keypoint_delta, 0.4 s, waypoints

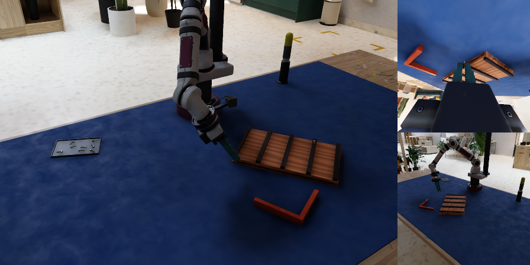R 106 578 809, 54 83 13, -22 -1 98, 6. Camera 653, 0 53 85, 100 -1 0

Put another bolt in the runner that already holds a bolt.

R650523475538454561531454546
